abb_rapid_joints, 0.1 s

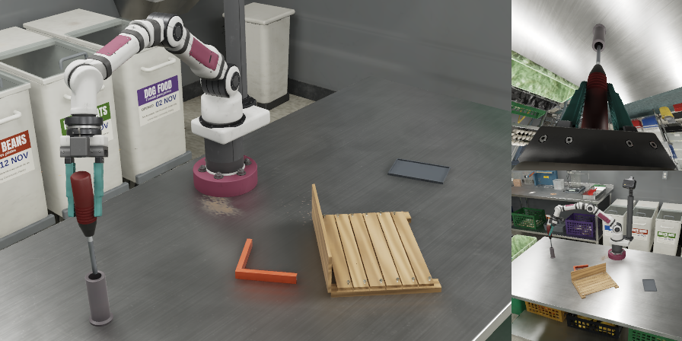R joints 74 45 54 -5 66 -47, 219 -579 252, 30 -35 -89, 76 65 0, 37. Camera 1293 -1259 952, -61 65 -45, 74 67 -3
MoveAbsJ [73.6,44.9,53.9,-5.2,66.2,-47.3], vmax, fine, tool0;
g_MoveTo 36.7;

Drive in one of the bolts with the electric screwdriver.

MoveAbsJ [73.1,45.3,42.5,-11.0,78.9,-48.3], vmax, fine, tool0;
g_MoveTo 0.0;
